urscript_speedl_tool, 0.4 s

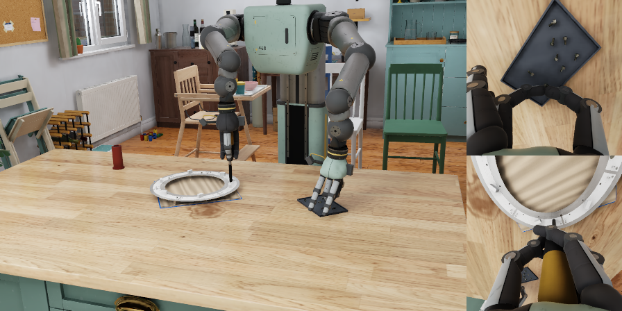R -31 498 1684, 1 100 -9, 8 9 99, 21, tips 0 -3 143, 23 -7 141, 0 36 147, -23 -9 140. L 279 599 1489, -9 99 6, 58 0 82, 0, tips 0 10 128, 23 -93 137, 0 -5 130, -23 -92 138. Base. Camera 622, -1 28 96, 100 4 0

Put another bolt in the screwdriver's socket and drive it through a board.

speedl(in_tool([0.003, -0.001, 0.000, 0.00, 0.00, 0.00]), a=5) # right
rq_move(243) # right
set_thumb([0.000, 0.000, 0.000]) # right
set_index([0.000, 0.000, 0.000]) # right
set_middle([0.000, 0.000, 0.000]) # right
set_ring([0.000, 0.000, 0.000]) # right
speedl(in_tool([0.001, 0.000, -0.004, 0.00, 0.00, 0.00]), a=5) # left
rq_move(255) # left
set_thumb([0.000, 0.000, 0.000]) # left
set_index([0.000, 0.021, 0.012]) # left
set_middle([0.000, 0.000, 0.000]) # left
set_ring([0.000, 0.010, 0.005]) # left
set_base([0.000, 0.000, 0.000])
